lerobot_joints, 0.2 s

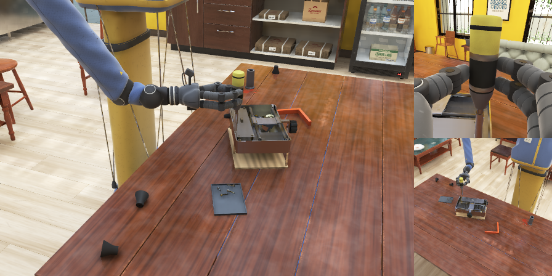R joints -5 82 -66 111 61 15 152, 548 -503 266, 91 40 2, 40 -91 0, 31, tips 0 -28 176, 15 26 178, -15 26 177. Torso joints 912. Base. Camera 869 -1639 757, -30 82 -48, 94 35 1
{"j1.pos": -4.5, "j2.pos": 82.2, "j3.pos": -66.3, "j4.pos": 110.7, "j5.pos": 61.4, "j6.pos": 15.3, "j7.pos": 151.6, "grip.pos": 20, "thumb_x.pos": 0.0, "thumb_y.pos": -27.6, "thumb_z.pos": 176.3, "index_x.pos": 15.2, "index_y.pos": 25.8, "index_z.pos": 177.7, "middle_x.pos": -15.2, "middle_y.pos": 25.6, "middle_z.pos": 177.4, "t1.pos": 912.2, "forward.pos": 0.0, "left.pos": 0.0, "turn_left.pos": 0.0}

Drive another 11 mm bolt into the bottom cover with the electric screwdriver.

{"j1.pos": -4.5, "j2.pos": 82.1, "j3.pos": -66.3, "j4.pos": 110.7, "j5.pos": 61.3, "j6.pos": 15.3, "j7.pos": 151.5, "grip.pos": 10, "thumb_x.pos": 0.0, "thumb_y.pos": -6.7, "thumb_z.pos": 168.4, "index_x.pos": 15.2, "index_y.pos": 10.3, "index_z.pos": 172.7, "middle_x.pos": -15.2, "middle_y.pos": 9.8, "middle_z.pos": 171.7, "t1.pos": 912.3, "forward.pos": 0.0, "left.pos": 0.0, "turn_left.pos": 0.0}
